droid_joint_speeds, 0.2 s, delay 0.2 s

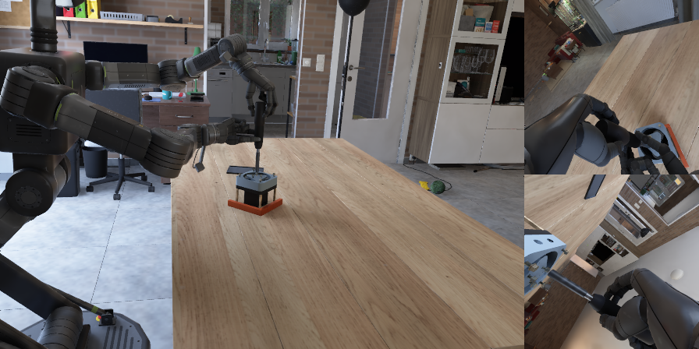R joints 72 18 -91 97 -24 -58 6, 609 45 228, 97 -25 0, 25 97 1, 22, tips 16 27 124, 25 64 126, 6 65 126, -10 43 56, -22 42 51. L joints 92 19 -66 74 67 -78 22, 616 41 308, 1 0 -100, -87 49 -1, 25, tips 15 -25 124, 24 -65 126, 7 -67 125, -10 -43 56, -22 -42 51. Torso joints 270. Base. Camera 339 -1270 536, 21 93 -31, 98 -20 5

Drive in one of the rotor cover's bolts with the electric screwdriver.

[-0.02, 0.00, 0.00, -0.02, -0.03, 0.01, 0.02, 0.92, 0.000, 0.000, 0.000, 0.000, 0.000, 0.000, 0.000, 0.000, 0.000, 0.000, 0.000, 0.000, 0.000, 0.000, 0.000, -0.02, 0.01, 0.00, 0.01, -0.01, 0.01, 0.00, 0.89, 0.000, 0.000, 0.000, 0.000, 0.000, 0.000, 0.000, 0.000, 0.000, 0.000, 0.000, 0.000, 0.000, 0.000, 0.000, 0.000, 0.000, 0.000, 0.00]
